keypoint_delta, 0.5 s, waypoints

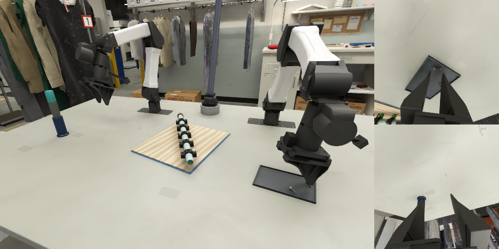R -383 254 859, -26 91 -32, 77 0 -63, 61. L 302 352 421, -17 99 2, -11 0 -99, 26. Camera 381, -2 41 91, 100 4 0

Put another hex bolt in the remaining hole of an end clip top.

R500500500500500500500500500 L501513501500500494500501503
